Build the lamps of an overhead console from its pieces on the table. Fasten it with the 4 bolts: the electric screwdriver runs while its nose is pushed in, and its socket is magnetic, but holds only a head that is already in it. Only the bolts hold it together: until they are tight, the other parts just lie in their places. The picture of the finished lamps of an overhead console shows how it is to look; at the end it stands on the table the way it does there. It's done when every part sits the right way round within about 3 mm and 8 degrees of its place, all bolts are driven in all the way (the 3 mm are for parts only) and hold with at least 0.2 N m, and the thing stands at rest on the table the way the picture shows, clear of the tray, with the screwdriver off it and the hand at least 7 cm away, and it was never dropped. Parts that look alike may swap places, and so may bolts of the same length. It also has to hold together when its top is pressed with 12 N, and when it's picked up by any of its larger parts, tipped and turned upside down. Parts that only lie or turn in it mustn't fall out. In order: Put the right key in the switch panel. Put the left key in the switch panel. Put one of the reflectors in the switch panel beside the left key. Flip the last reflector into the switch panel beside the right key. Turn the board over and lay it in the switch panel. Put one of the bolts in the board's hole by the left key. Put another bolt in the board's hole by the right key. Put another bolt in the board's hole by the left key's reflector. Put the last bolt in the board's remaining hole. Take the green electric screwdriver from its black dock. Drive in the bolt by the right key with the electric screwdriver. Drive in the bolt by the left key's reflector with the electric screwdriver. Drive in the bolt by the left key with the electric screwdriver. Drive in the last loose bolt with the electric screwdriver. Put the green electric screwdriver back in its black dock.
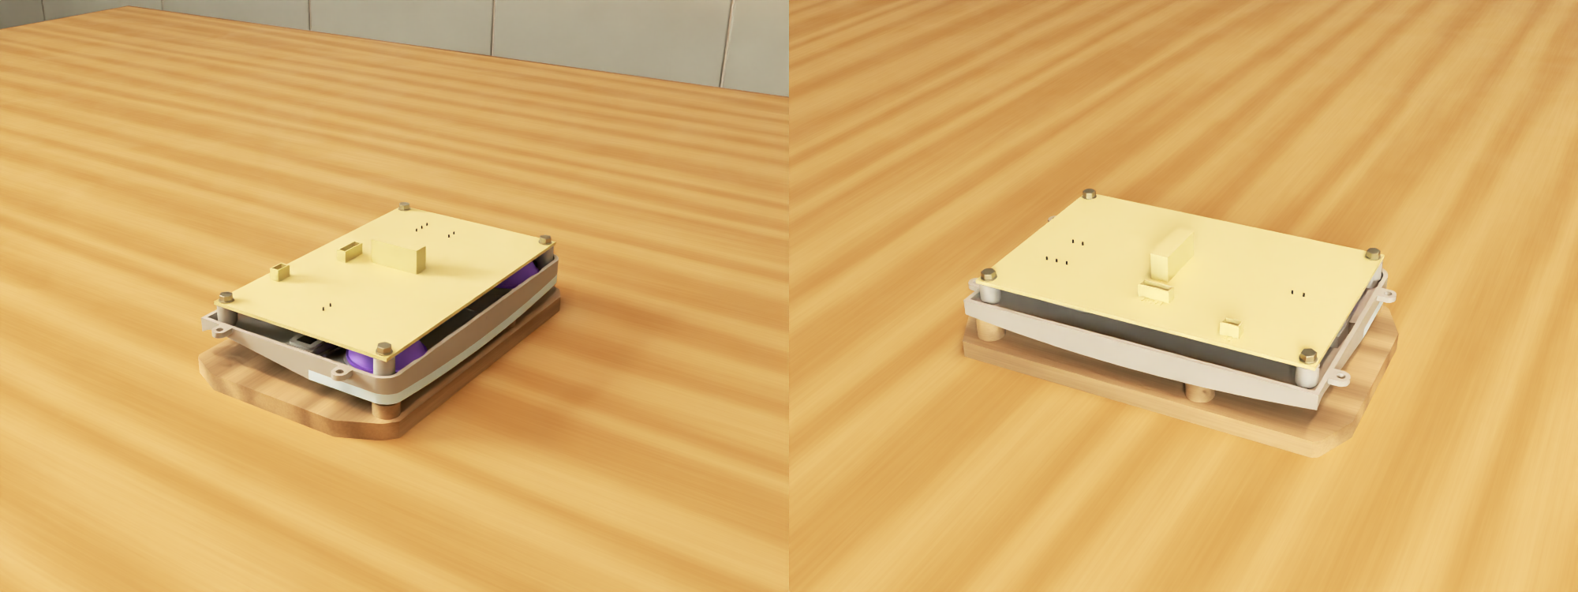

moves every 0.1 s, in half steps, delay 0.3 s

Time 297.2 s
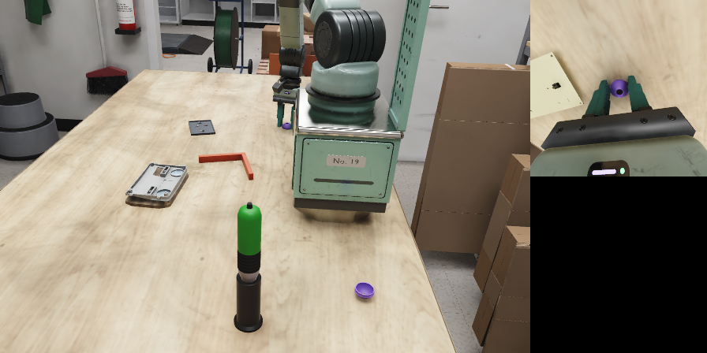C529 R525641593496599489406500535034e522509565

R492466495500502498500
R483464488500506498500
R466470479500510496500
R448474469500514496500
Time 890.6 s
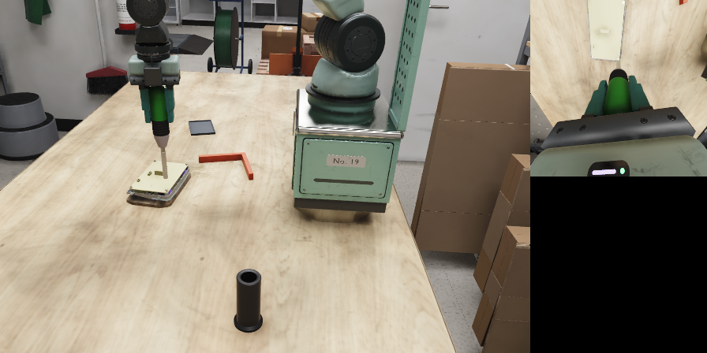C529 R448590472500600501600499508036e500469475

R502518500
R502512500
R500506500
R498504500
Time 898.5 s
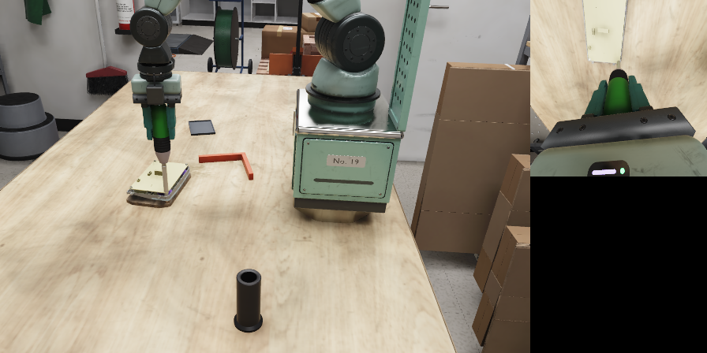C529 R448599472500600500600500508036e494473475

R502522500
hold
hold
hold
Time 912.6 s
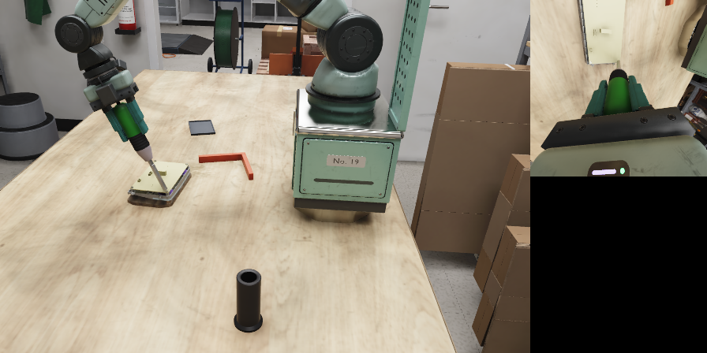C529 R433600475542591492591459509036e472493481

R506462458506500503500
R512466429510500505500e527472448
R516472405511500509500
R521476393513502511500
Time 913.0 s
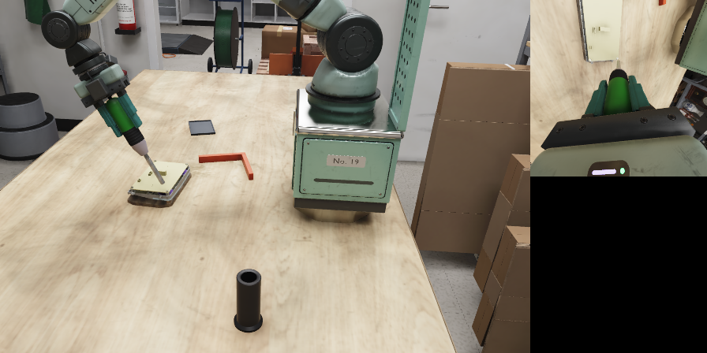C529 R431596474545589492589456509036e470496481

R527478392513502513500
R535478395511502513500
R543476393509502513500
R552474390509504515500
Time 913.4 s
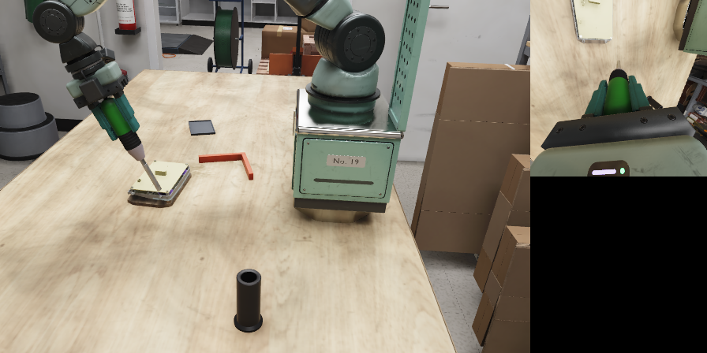C529 R435590454539592499592461505036e476490469

R557472399507504515500
R562470405505504514500e566466452
R564472409505504514500
R570474406503504514500
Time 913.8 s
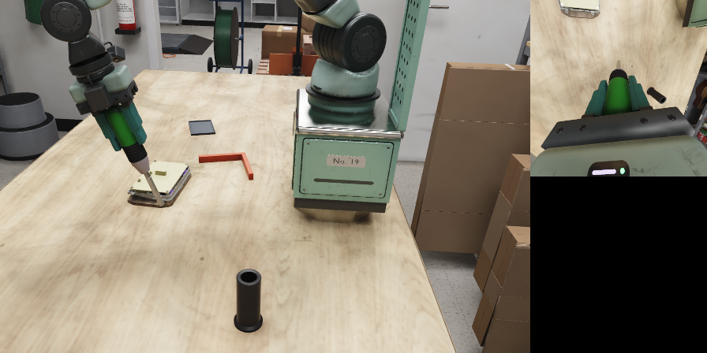C529 R444586432529596505596471501036e486484457

R576476408501504514500
R579478417499504514500
R585478423499504514500
R591476428497504514500
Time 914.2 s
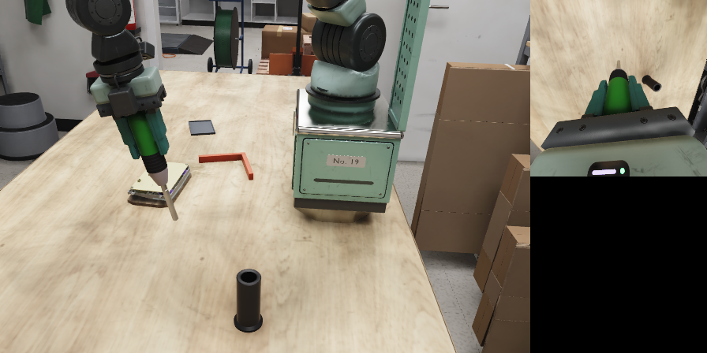C529 R458581412519598507598481497036e500478448

R592474432495504514500
R590474435493504511500
R590476439493504509500
R585480447493504509500
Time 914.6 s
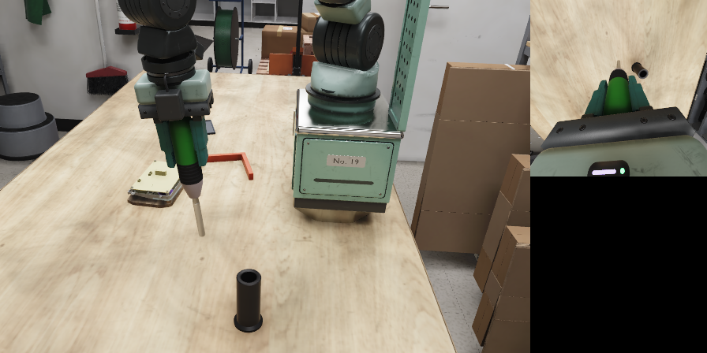C529 R476576396509599505599492494036e513473444

R566500461493504507500
R542526478
R519546490
R506554495
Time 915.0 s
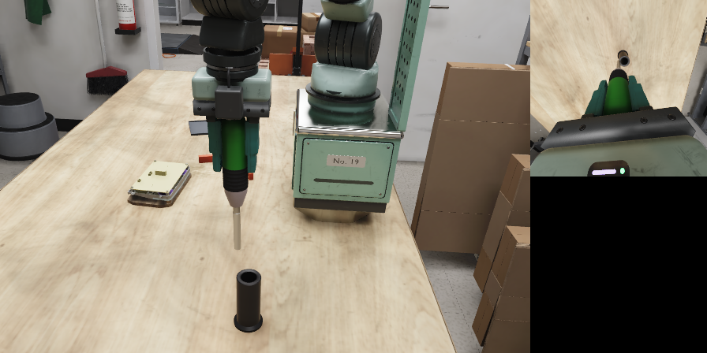C529 R493572384501600500600499492036e524469443

R500558500
R498558500
R498558500e495524469
R500554502
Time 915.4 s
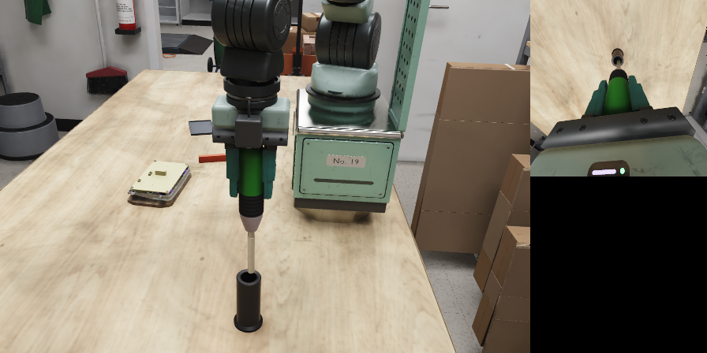C529 R497582382501600500600499491036e525471439

R500550502
R498546500
R498534498
R500524498
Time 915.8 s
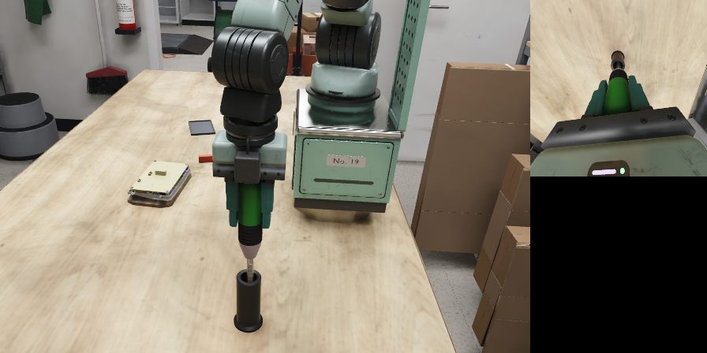C529 R497595382501600500600499491036e523476433

R500510498
hold
hold
hold
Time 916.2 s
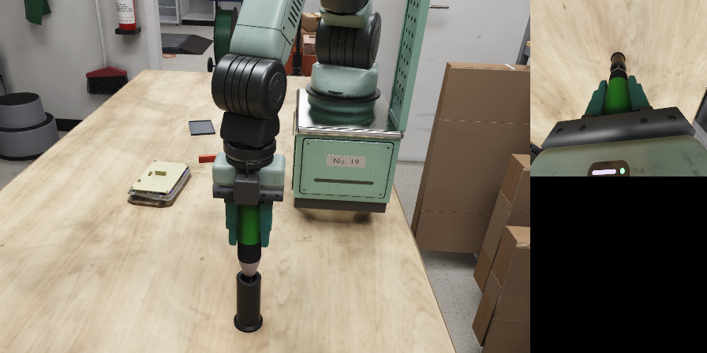C529 R497602382501600500600499491036e521480429

R500496500500500502500
hold
hold
hold
hold
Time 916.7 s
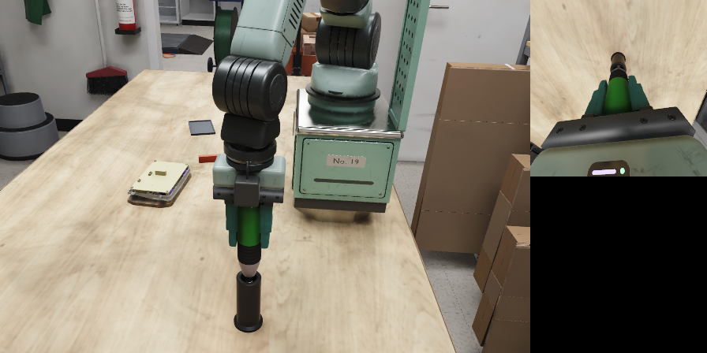C529 R497602382500600500600500491036e521480428

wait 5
R500502500
R500506500
R500508500
R500508500
R500508500
R500508502
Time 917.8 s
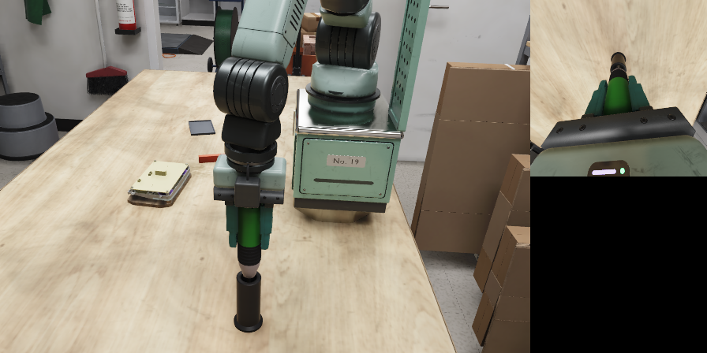C529 R497602382500600500600500491036e521481428

R500508502
R500508500
R500508500
R498506500
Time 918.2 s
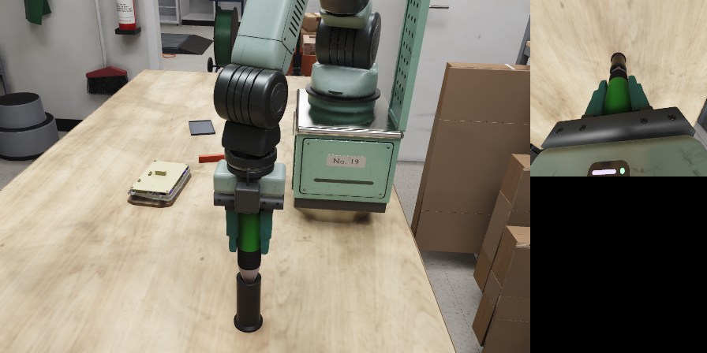C529 R497604382500600500600500491036e520482427

R500498500
hold
hold
hold
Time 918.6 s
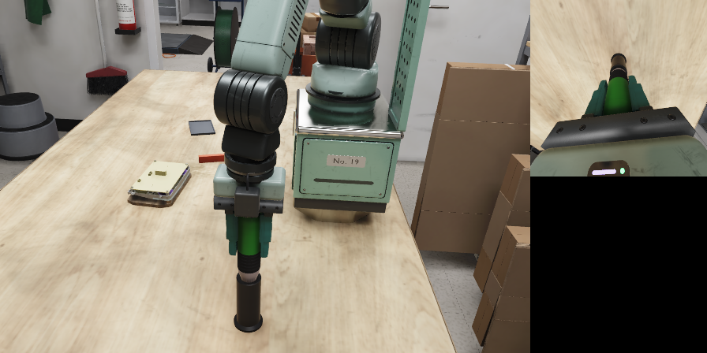C529 R497606382500600500600500491036e520483426

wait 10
R500500500500500500523
hold
hold
hold
hold
hold
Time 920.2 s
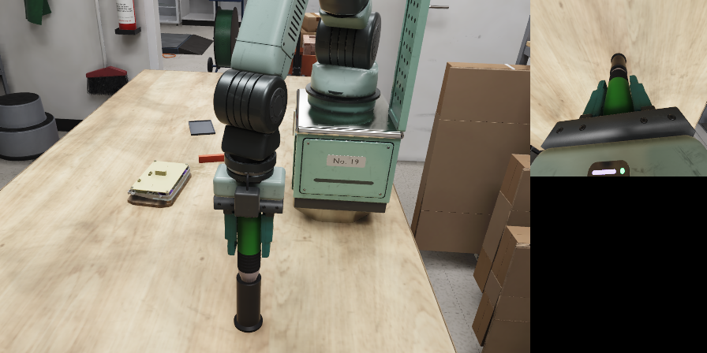C529 R497606382500600500600500491047e520483426

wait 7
R500498500
R500492498
R502480498
R502466498
R502452502
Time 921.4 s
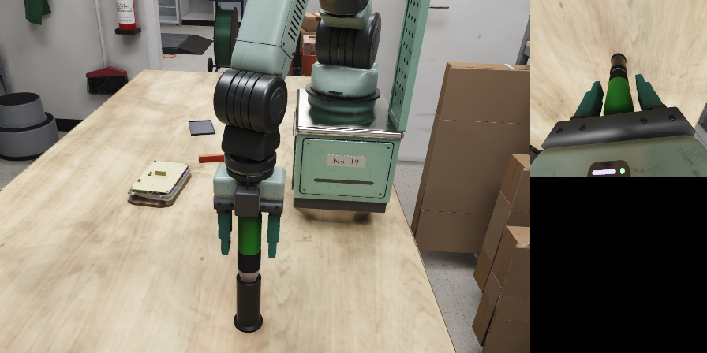C529 R497606382500600500600500491059e520483426

R500440502
R500432504
R498432502
R498438500
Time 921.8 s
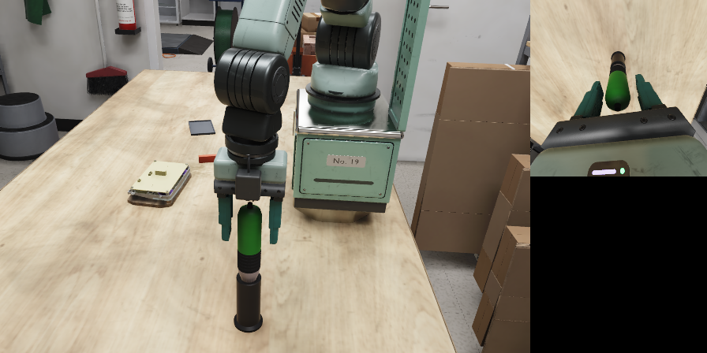C529 R497598382500600499600500491059e522479430

R500446500
R502458500
R502470500
R500482498
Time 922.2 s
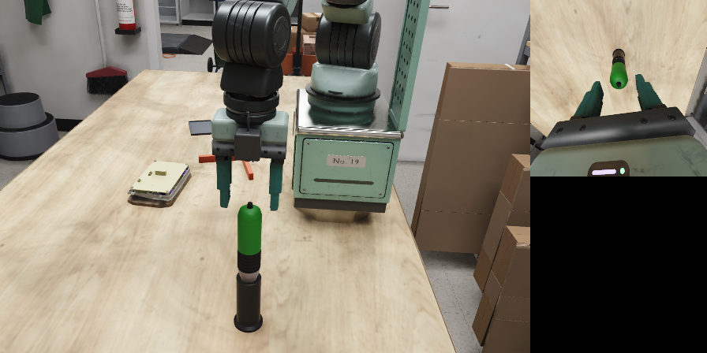C529 R497584382500600499600500491059e525473437

hold
hold
hold
hold
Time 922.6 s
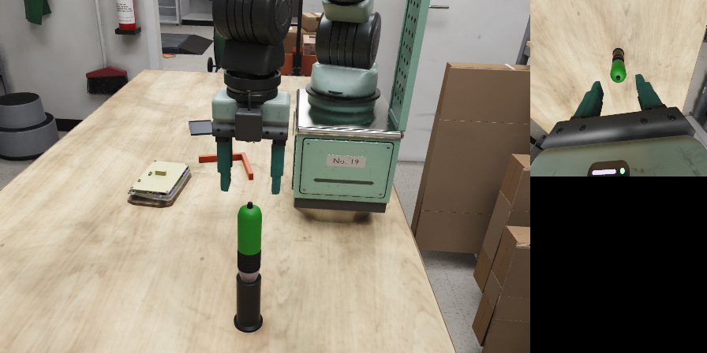C529 R497579382500600499600500491059e526470440

hold
hold
hold
hold
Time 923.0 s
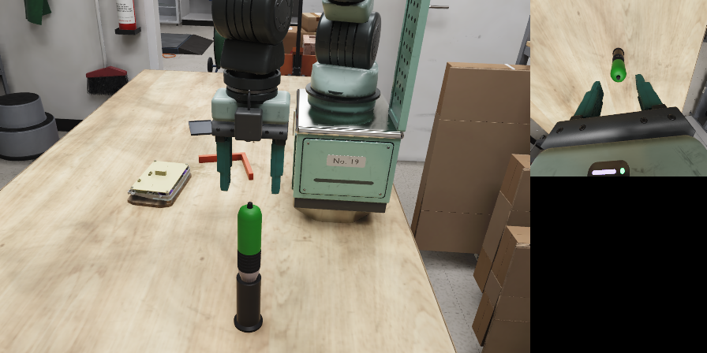C529 R497579382500600500600500491059e526470440

hold
hold
hold
hold
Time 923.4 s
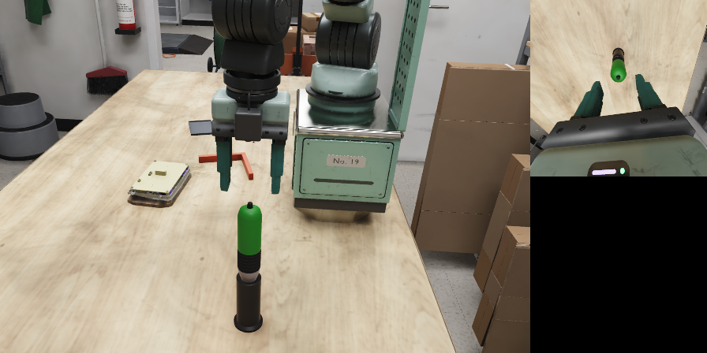C529 R497579382500600500600500491059e526470440

done
